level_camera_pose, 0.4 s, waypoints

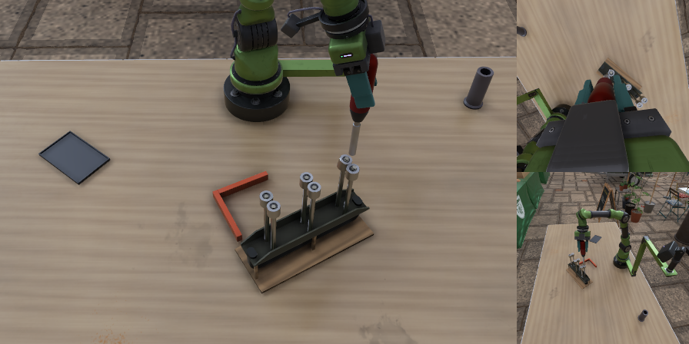R 160 579 638, 34 94 -7, -20 0 -98, 38. Camera 956, -1 78 63, 100 2 0
R540645410534594493480500402038

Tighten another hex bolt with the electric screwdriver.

R541645410534594493480500402029
